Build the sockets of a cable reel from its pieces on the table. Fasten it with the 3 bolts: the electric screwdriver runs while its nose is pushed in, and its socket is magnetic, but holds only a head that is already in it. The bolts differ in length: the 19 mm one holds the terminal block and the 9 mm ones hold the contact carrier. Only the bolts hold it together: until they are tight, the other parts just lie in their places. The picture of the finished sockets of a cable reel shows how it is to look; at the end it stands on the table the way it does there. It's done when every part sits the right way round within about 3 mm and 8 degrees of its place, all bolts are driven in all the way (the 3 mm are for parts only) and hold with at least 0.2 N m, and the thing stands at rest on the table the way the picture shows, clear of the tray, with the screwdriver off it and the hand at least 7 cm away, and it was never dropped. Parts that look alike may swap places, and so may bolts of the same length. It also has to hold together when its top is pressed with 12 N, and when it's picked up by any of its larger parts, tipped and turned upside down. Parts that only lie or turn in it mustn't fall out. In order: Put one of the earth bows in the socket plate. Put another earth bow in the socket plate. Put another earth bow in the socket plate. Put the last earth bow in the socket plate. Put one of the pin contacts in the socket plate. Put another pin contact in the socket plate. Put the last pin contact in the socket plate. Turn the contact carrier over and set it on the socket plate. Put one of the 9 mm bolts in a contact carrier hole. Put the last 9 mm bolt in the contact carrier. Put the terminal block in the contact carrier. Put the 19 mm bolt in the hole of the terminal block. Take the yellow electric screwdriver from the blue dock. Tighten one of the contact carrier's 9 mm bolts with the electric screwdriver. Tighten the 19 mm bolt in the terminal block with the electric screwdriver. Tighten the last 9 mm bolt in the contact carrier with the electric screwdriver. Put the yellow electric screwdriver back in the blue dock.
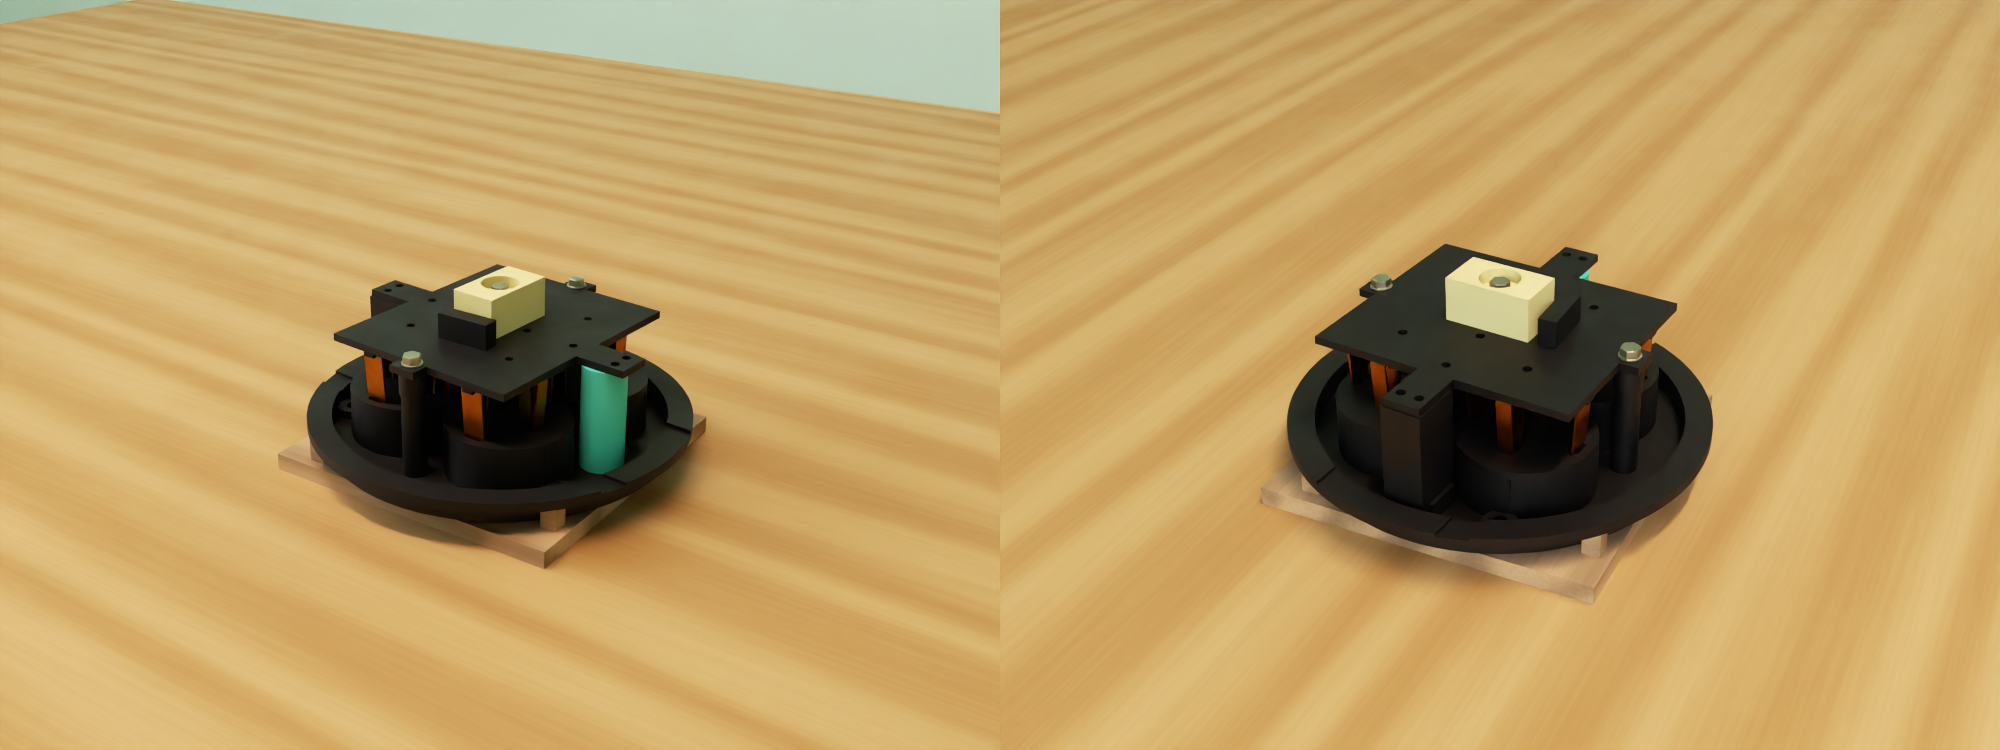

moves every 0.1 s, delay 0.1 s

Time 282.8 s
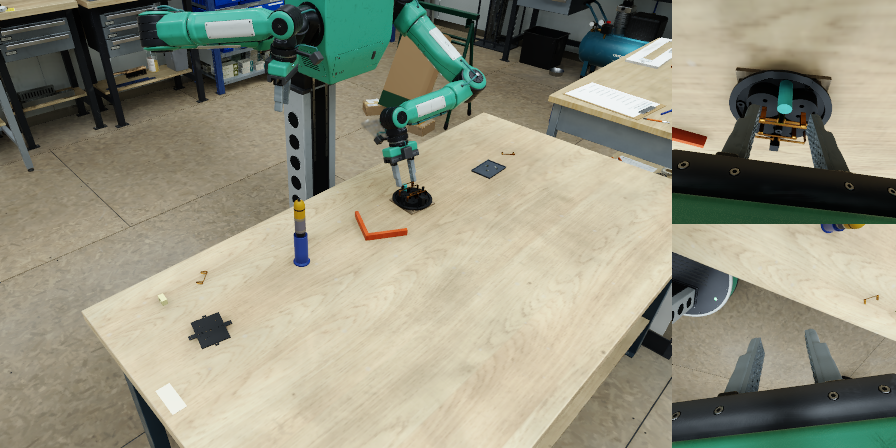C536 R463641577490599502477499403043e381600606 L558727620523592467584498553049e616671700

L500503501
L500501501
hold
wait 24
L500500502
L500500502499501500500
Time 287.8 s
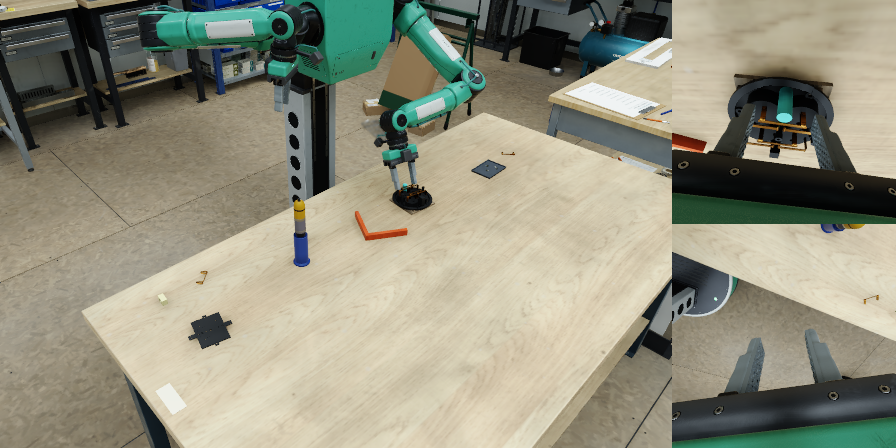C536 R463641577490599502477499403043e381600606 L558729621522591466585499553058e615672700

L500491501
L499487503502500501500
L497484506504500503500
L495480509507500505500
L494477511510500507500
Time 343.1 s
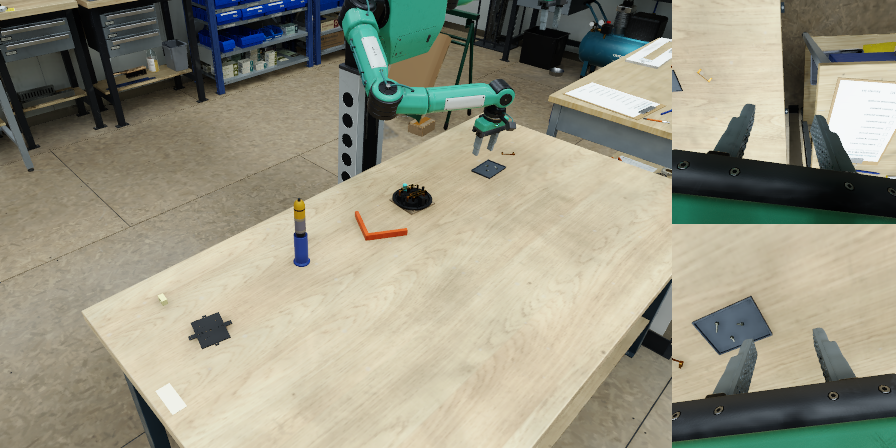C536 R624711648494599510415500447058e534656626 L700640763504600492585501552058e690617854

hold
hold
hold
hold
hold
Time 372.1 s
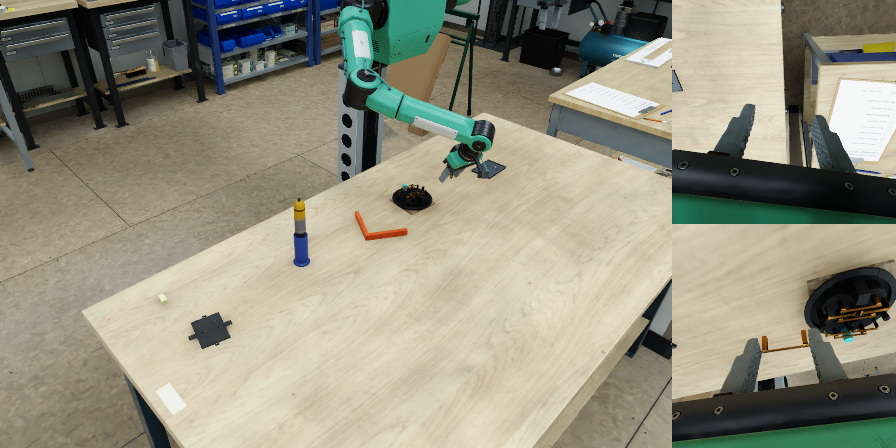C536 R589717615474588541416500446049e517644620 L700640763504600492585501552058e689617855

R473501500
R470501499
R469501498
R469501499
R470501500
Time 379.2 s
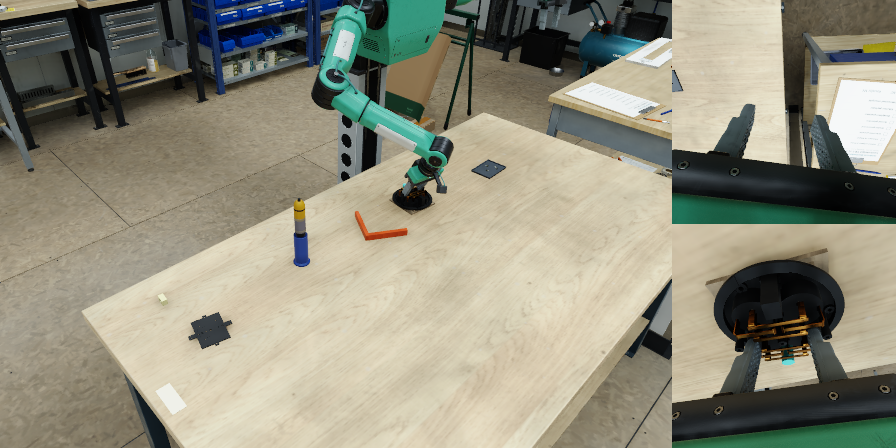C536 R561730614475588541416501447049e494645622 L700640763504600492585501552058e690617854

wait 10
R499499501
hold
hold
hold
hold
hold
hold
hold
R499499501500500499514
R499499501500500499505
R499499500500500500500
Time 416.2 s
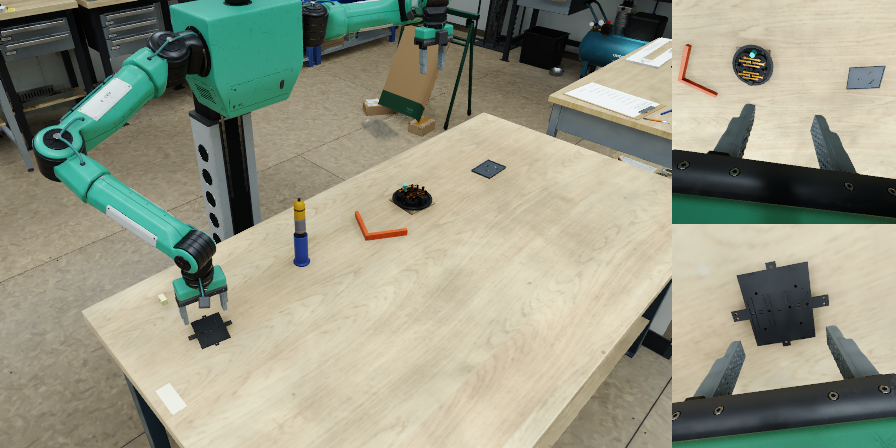C536 R421730473494599512413501450084e348637505 L572640643504600492585501552058e561616735

R500504500
R499504500
R499505501
R499505501
R499505501
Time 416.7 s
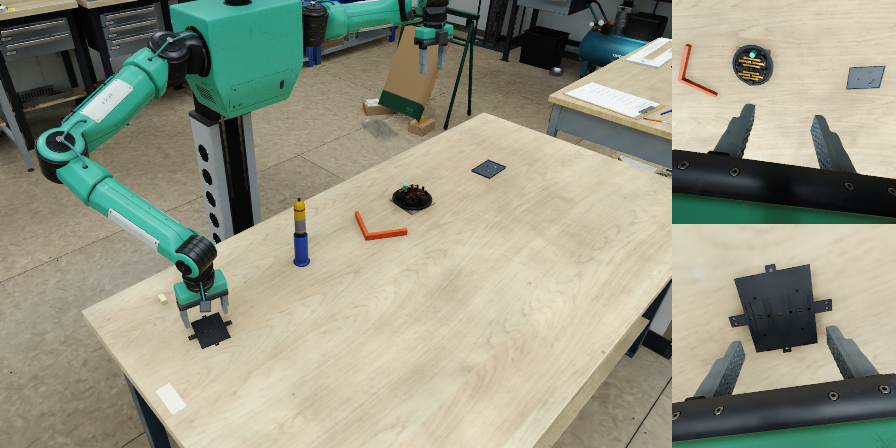C536 R421733473494599512414501450084e349639505 L572640643504600492585501552058e561616735

R499504501
R499504501
R499504501
R499505501499500499500
R500505501
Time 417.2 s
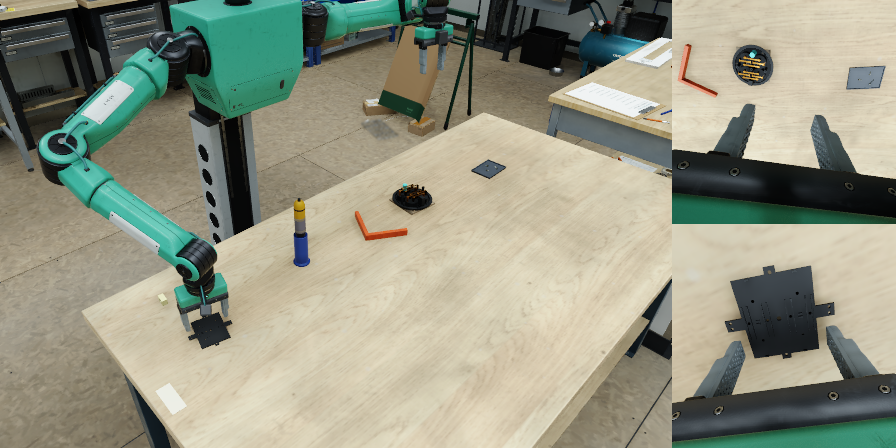C536 R421736473494599512414501450084e350640505 L572640643504600492585501552058e561616735

R500504501
R500503500
R500503500
R500502501
R499501501
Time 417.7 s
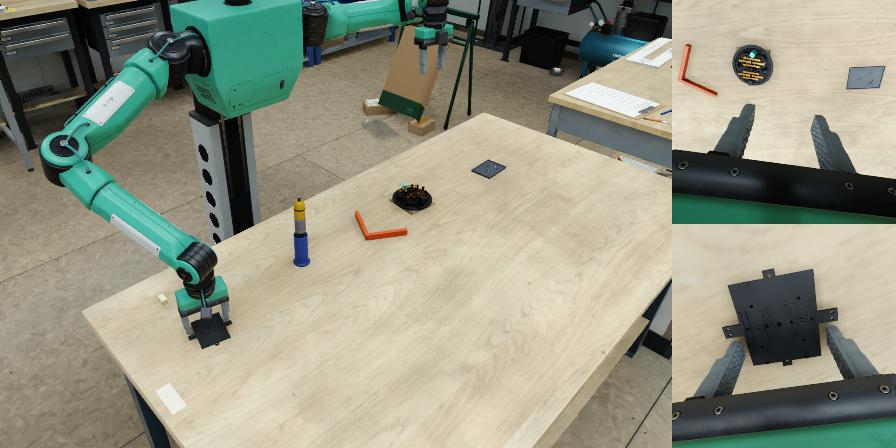C536 R421738473495599511414501450084e350641505 L572640643504600492585501552058e561616735

R499501501
R499501500
hold
hold
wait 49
R500499501500500500497
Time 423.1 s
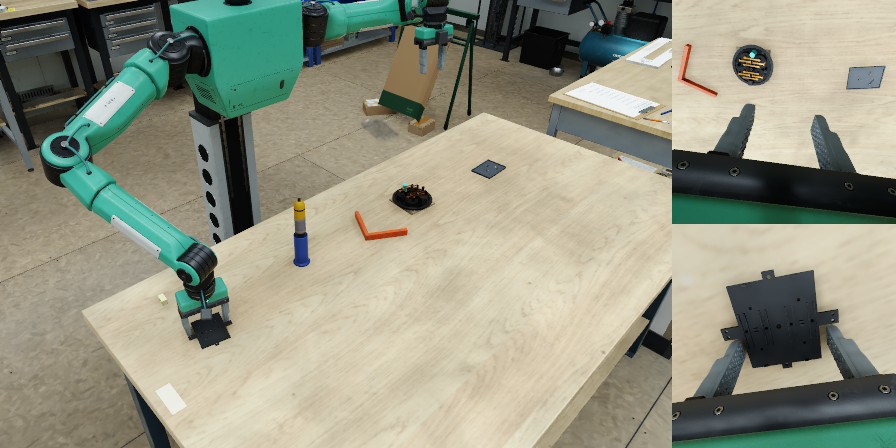C536 R421739473495599511414501450084e350641505 L572640643504600492585501552058e561616735

R500499501500500500507
R500499500500500500491
R500498500
hold
hold
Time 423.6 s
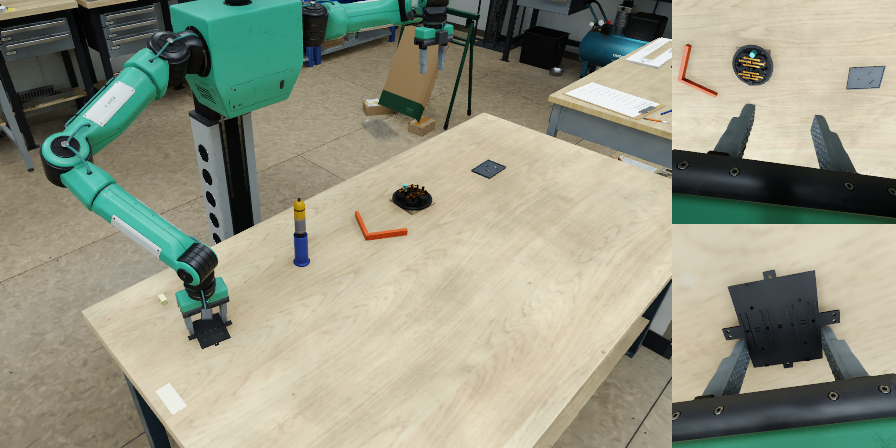C536 R421739473495599511414501450072e350641505 L572640643504600492585501552058e561616735

R499499501500500500497
hold
R499500501500500500490
hold
hold
hold
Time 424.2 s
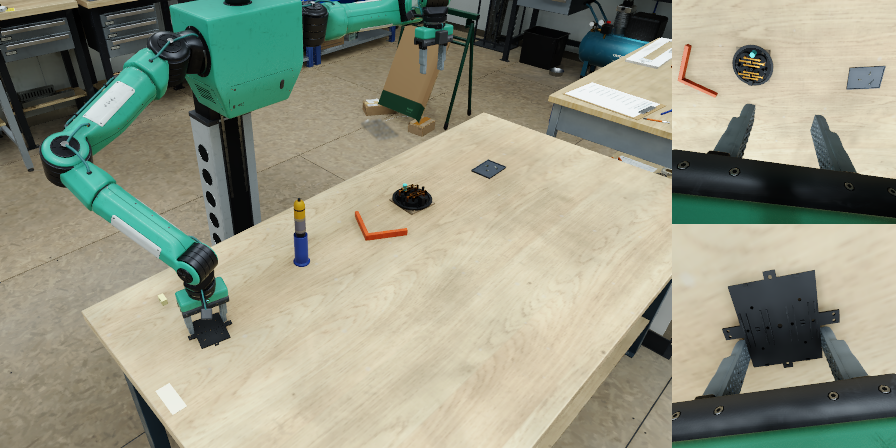C536 R421739473495599511414501450071e350641505 L572640643504600492585501552058e561616735

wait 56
R500498500
R499496500
R499492501
R500486504502501500500
R503479508505504501500
R507473513509507501500
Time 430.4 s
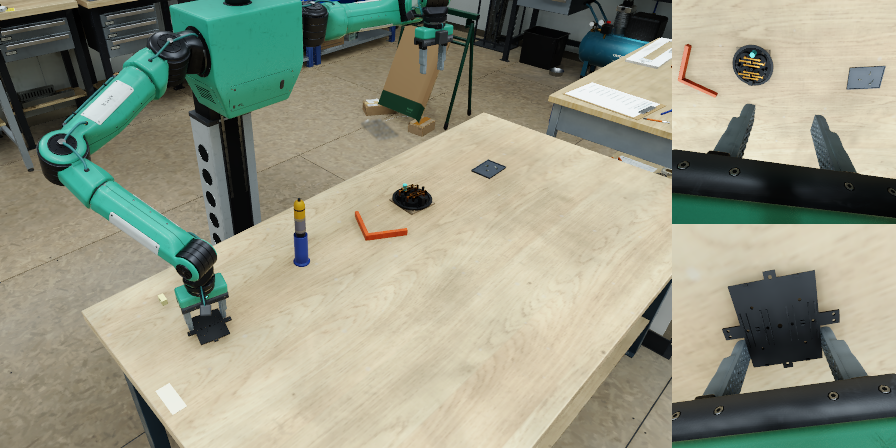C536 R421735474495599513413502451071e349640505 L572640643504600492585501552058e561616735

R511468519513510501500e504492496
R516465526517513501500
R520463531520515500500
R522463534522515498500
R523462535523515497500
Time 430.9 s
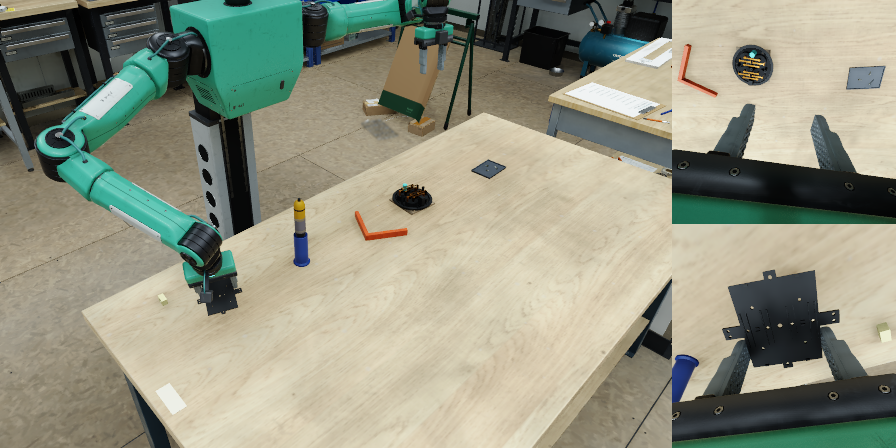C536 R429717486500591541404512473071e350637503 L572640643504600492585501552058e561617734

R523461535523514495500
R523460534522514494500
R524460532521514493500
R524459531521513491500
R524459531520512489500
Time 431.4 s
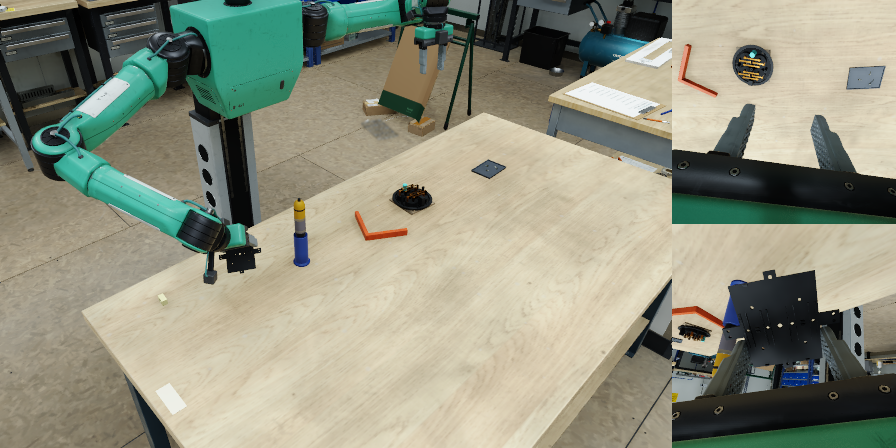C536 R442697503522568570404526505071e349636504 L572640643504600492585501552058e561617734

R524458530519512488500
R524458529518512487500
R523458529517511486500e490498504
R521460529516510485500
R521460529515510485500
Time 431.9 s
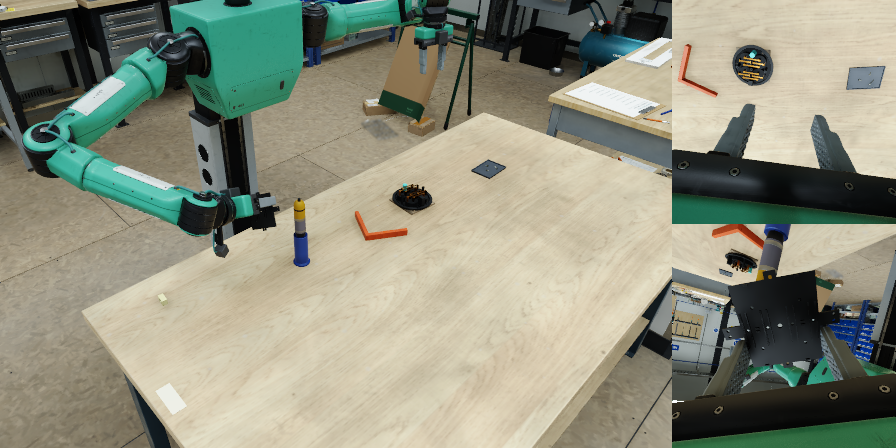C536 R455676518549536580415540534071e343636507 L572640643504600492585501552058e561617734

R523460528513509484500
R522460526511508484500
R521463525510508484500
R518466523508507486500
R516469521506505487500
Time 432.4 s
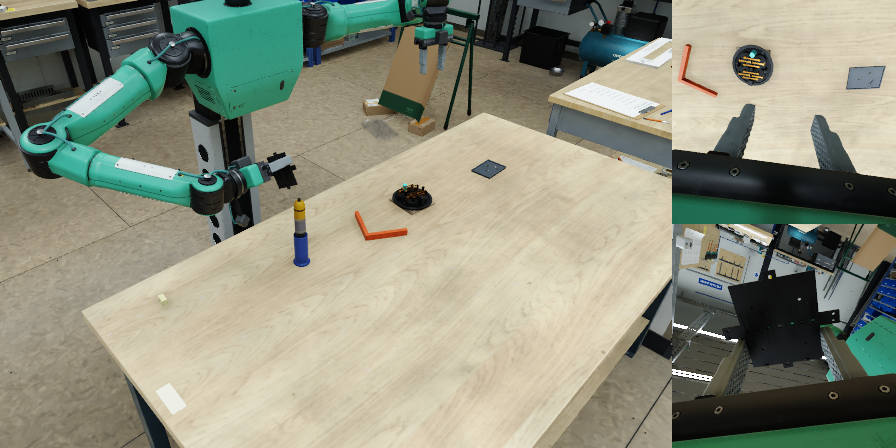C536 R466656532566503575435552556071e340638509 L572640643504600492585501552058e561617734

R515470520504505488500
R515472520504504488500
R514472520503504489500
R513472519503504489500
R511472518502504489500
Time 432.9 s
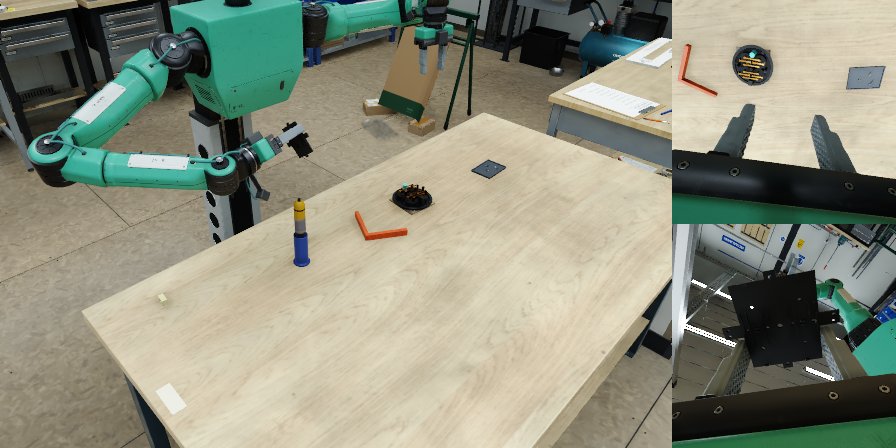C536 R475640543570483569451560564071e343643509 L572640643504600492585501552058e561617734

R511472518502503489500
R511474518501503490500
R510478517501502491500
R508483513500502493500
R505488509500501495500
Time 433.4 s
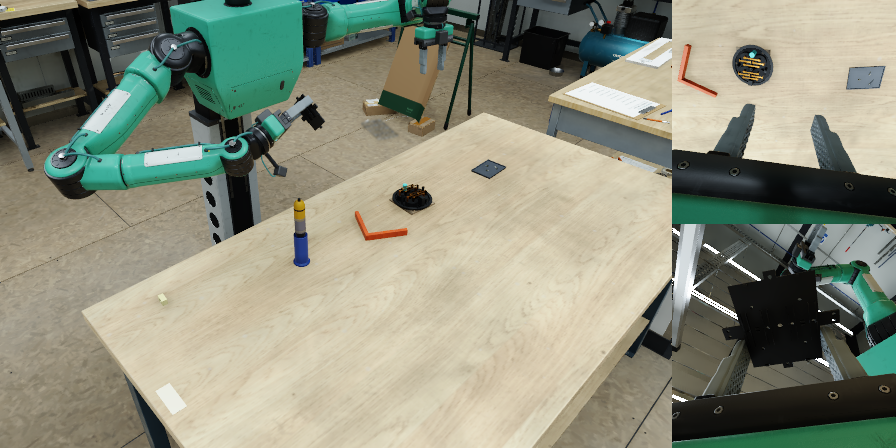C536 R481627552569469565466565568071e350651508 L572640643504600492585501552058e561617734

R502493505500501497500
R499497502
hold
hold
hold
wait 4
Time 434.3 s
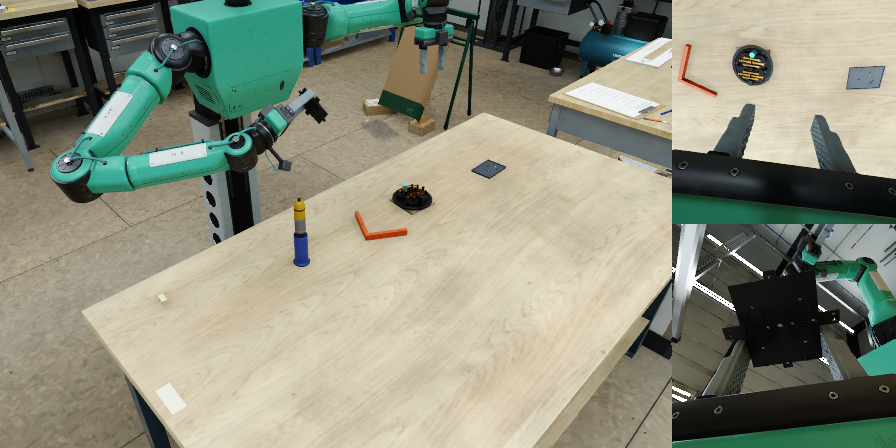C536 R482625553569466564469567568071e352654508 L572640643504600492585501552058e561617734

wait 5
L498499499499500500505
L495497496498502500500
L490496490495504500503
L483495482491507501500
L476494475487510502507
L469492467483513504500
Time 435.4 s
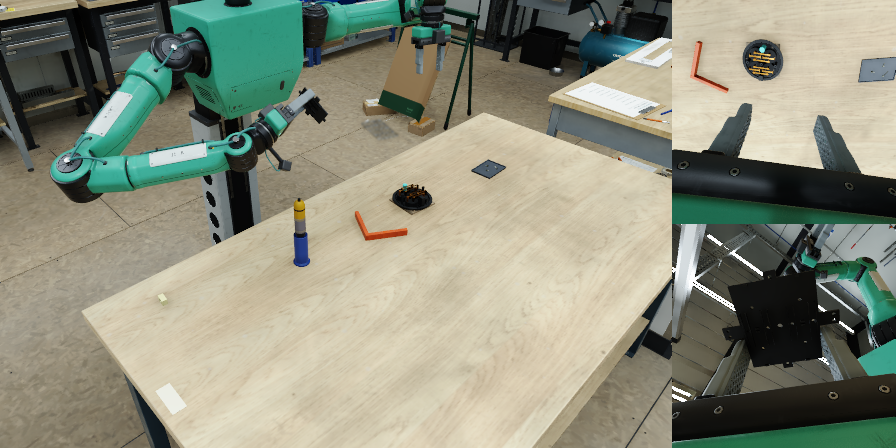C536 R482625553569466564469567568071e352654508 L568639638503599485588505547064e562617734

L464490462481514505506
L462489460481514506500
L461488461481514507506
L461488461481513509500
L461489463481512511506e507506487
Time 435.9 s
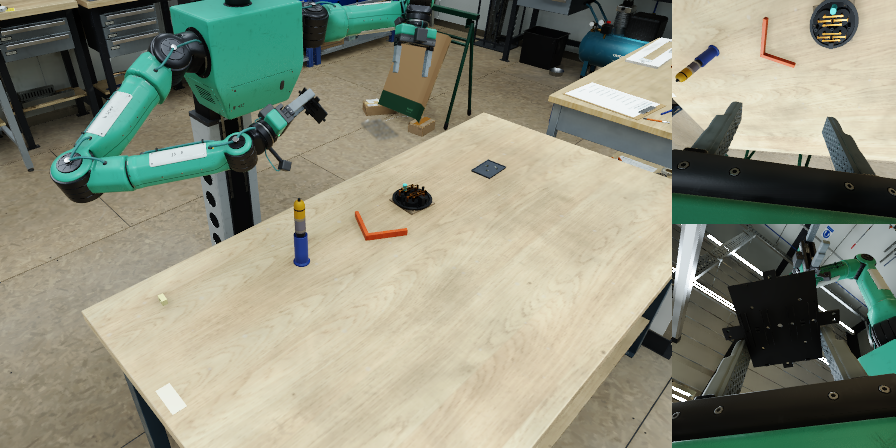C536 R482625553569466564469567568071e352654508 L550634619487588455595524520083e564619730

R499499501e502498499 L461488463482512512500
L462486464484511512505e510511477
L462486466485509513500
L464490469487508513500
L468489472489507512500
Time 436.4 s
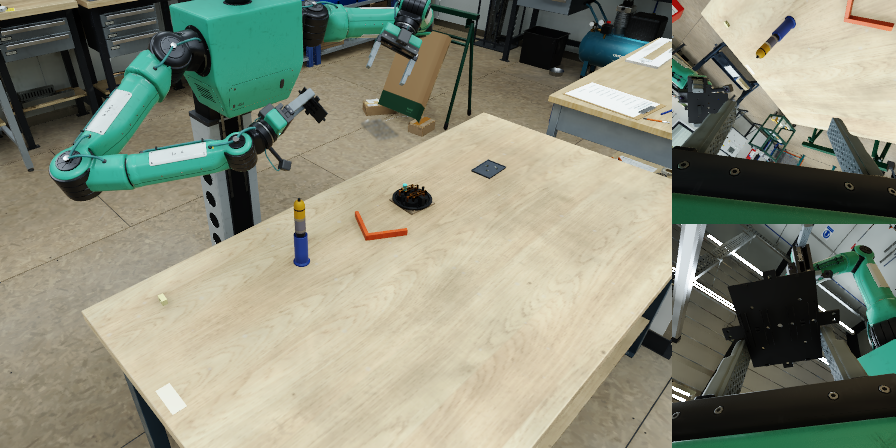C536 R482625553569466564469567568071e352652508 L531628599459566437589545491094e569624720

L471489473491506511500
L473489475493505510500e508513469
L474490476494505509504
L474492477494504509500
L475493478495504509500
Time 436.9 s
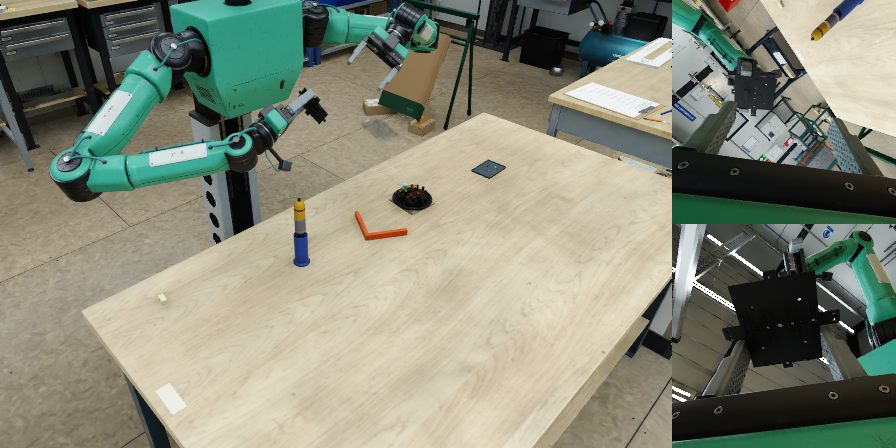C536 R482625553569466564469567568071e352653508 L516623585441547434577559474095e573632704

L479494482496503508497
L483495486497502507500e502508479
L489497491498502504500
L493497495499501502500
hold
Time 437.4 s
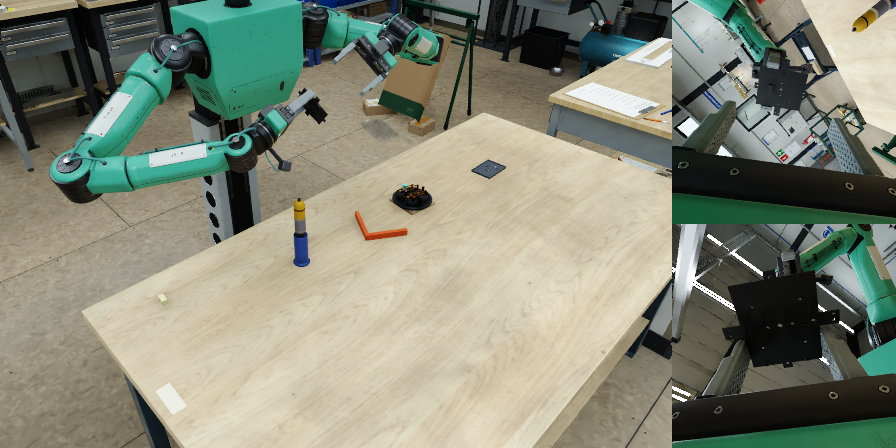C536 R482625553569466564469567568071e352654508 L506620576432534435567566466095e574638692

hold
hold
hold
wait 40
L498499500
L496501498
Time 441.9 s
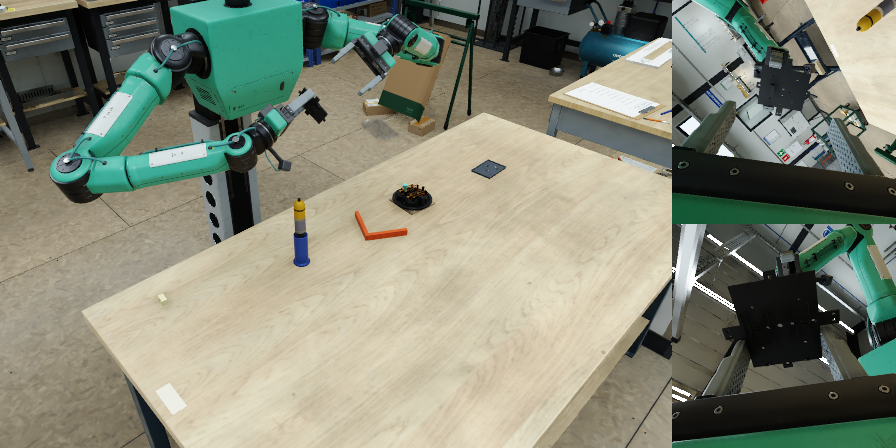C536 R482625553569466564469567568071e352653508 L505620575432534435566567466095e574638691

L492503494
L486506489
L482508484499500500500
L480510482
L479511481
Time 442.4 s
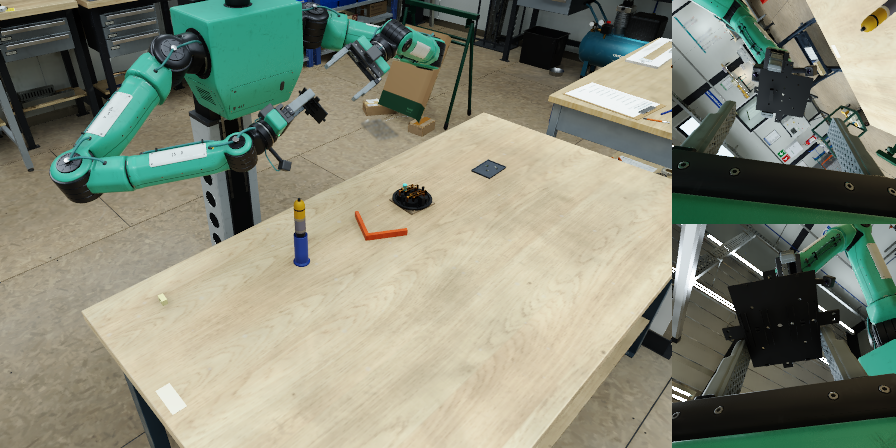C536 R482625553569466564469567568071e352653508 L500623570432534435566567466095e574639684

L478512480
L478511480499500500500e497504473
L479510482
L482509485
L485507489
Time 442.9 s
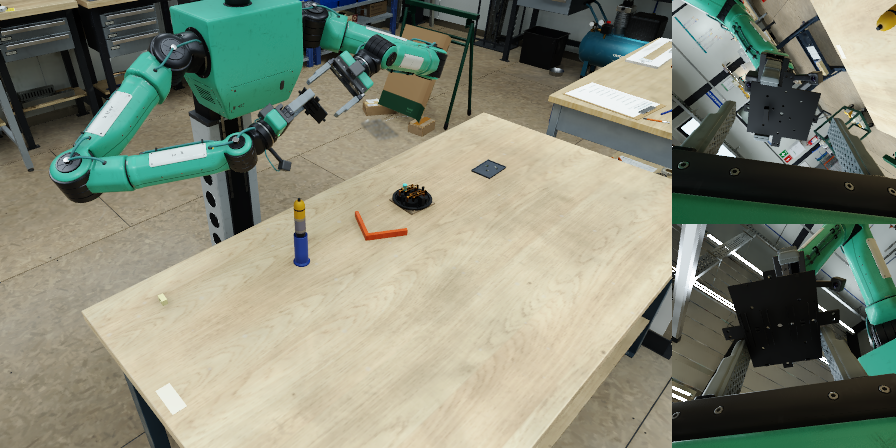C536 R482625553569466564469567568071e352653508 L489629559432533435566567465095e573642670

L488505491
L491503493
L493502495
L495501496
L496501497
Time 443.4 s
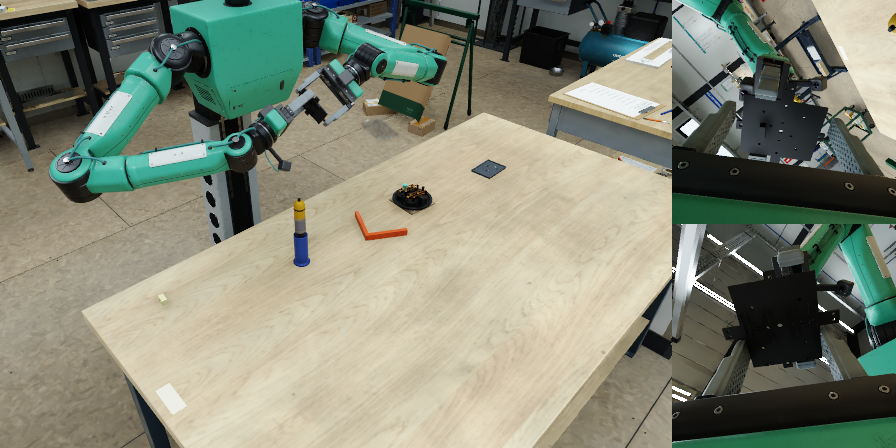C536 R482625553569466564469567568071e352653508 L483632554432533435566566465095e571643662

L497501499
L498500500
hold
hold
hold
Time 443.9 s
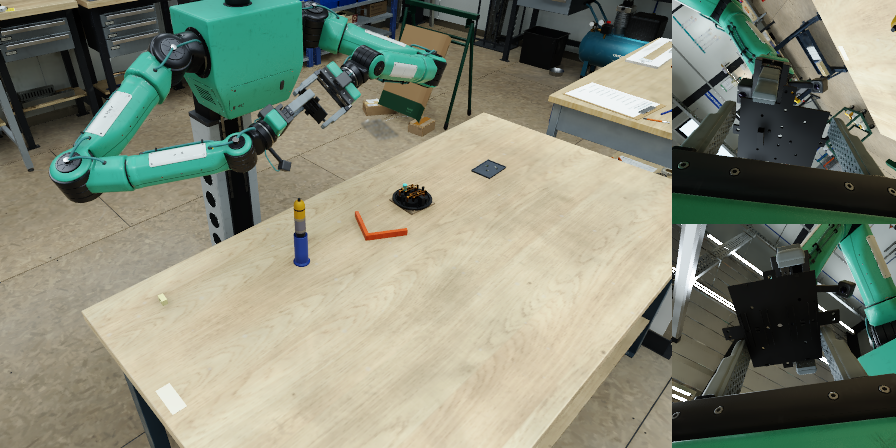C536 R482625553569466564469567568071e352653508 L482633553432533435566566465095e571643660

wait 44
L500499502500500500497
hold
L500498502
L500498502500500500495
hold
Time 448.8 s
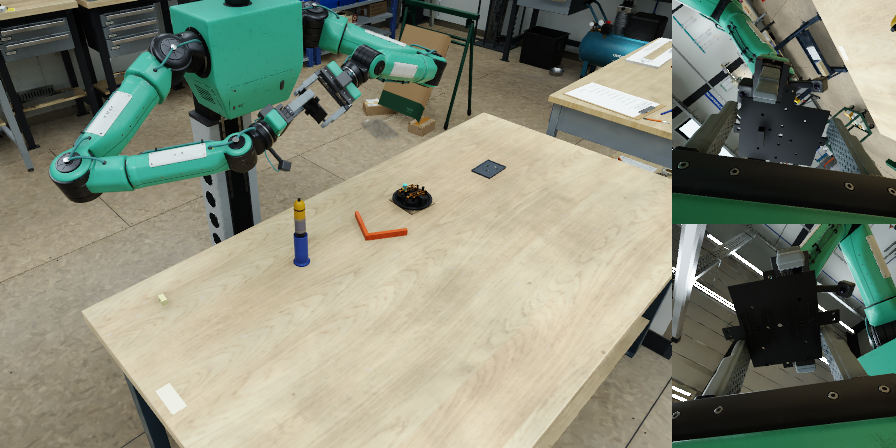C536 R482625553569466564469567568071e352653508 L482632553432533435566567465087e571643661

hold
L499499501500500500497
hold
L499499501500500500496
hold
L499499502499500500490
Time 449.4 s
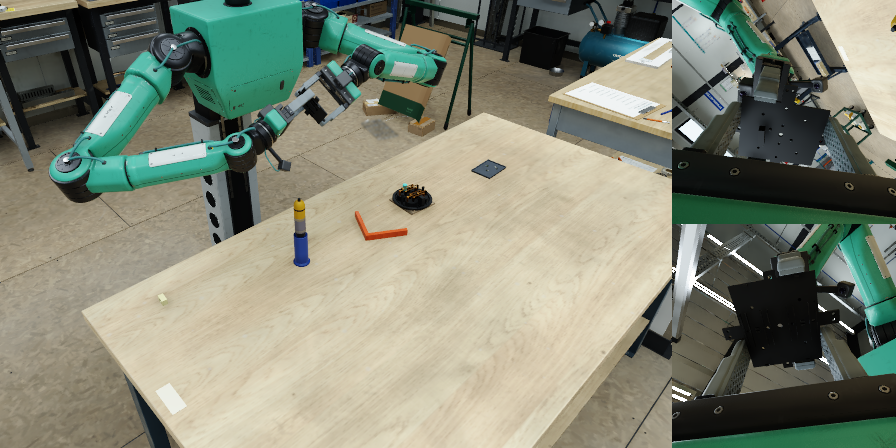C536 R482625553569466564469567568071e352653508 L482632553432533435566567465084e571643660

hold
hold
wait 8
R500499501500500500514
R500499501500500500513
hold
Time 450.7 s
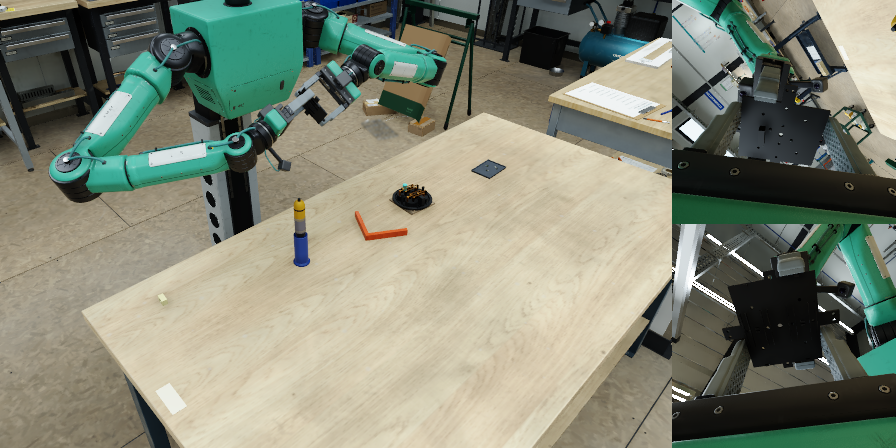C536 R482625553569466565469567568072e352653508 L482632553432533434566567465083e571643661

L500500501
hold
R498500501
R496501499
R492503495
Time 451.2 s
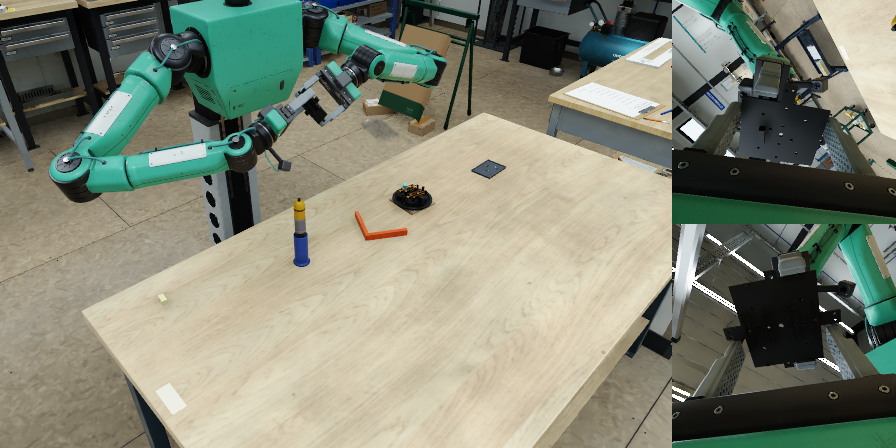C536 R482625553569466564469567568084e352653508 L482632553432533434566566465083e571644661

R488505491
R483507485
R479509482
R476510479
R476510479
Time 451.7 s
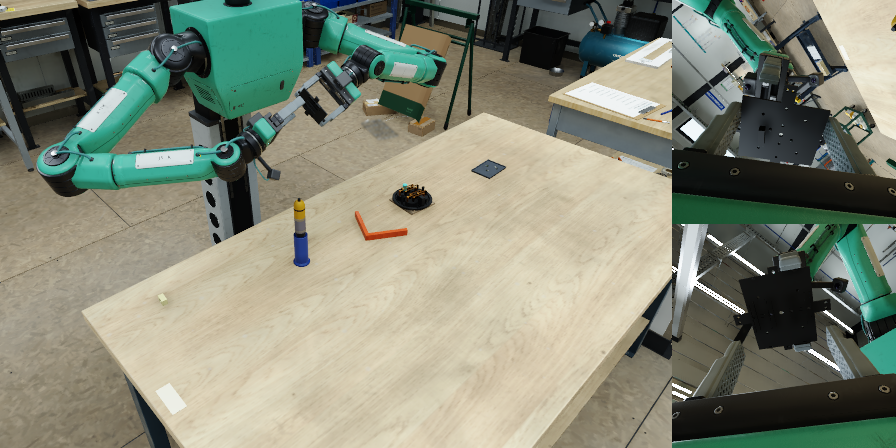C536 R475629546569466564469567568084e344650510 L482632553432533434566566465083e571644661

R476509478501499501500
R478508478502498503500
R483506478504496507500
R489504479506493511500
R492501479506491515500
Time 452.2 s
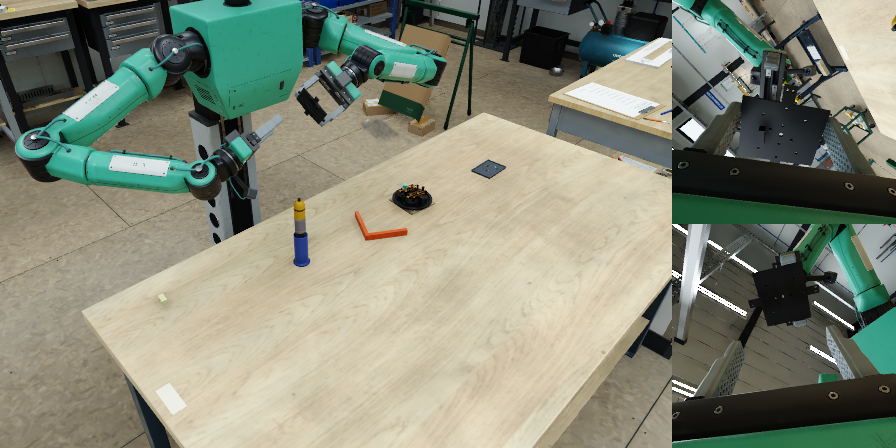C536 R463634534569468565464563569084e334642513 L482632553432533434566566465083e571644661

R493500480506490518500
R492499480505490520500
R492499480503489520500
R492499480502488520500
R492499480501487520500
